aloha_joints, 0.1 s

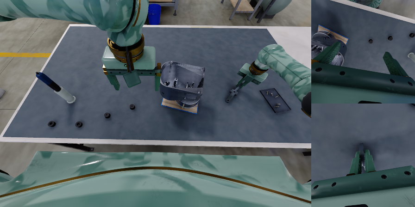R joints 63 43 -61 43 97 -90 65, 550 -475 799, 0 0 -100, -66 -75 0, 9. L joints 107 26 -90 123 135 -108 132, 343 62 1061, 0 0 -100, 0 100 0, 110. Torso joints 338. Base. Head 1 62. Camera 130 1 1354, 46 1 -89, 2 -100 0
[1.870, 0.450, -1.562, 2.154, 2.358, -1.888, 2.307, 1.00, 1.097, 0.743, -1.069, 0.756, 1.686, -1.562, 1.126, 0.09, 0.338, 0.000, 0.000, 0.000, 0.020, 1.087]

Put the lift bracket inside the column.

[1.855, 0.468, -1.549, 2.149, 2.356, -1.885, 2.277, 1.00, 1.098, 0.756, -1.068, 0.782, 1.693, -1.576, 1.143, 0.00, 0.338, 0.000, 0.000, 0.000, 0.020, 1.087]
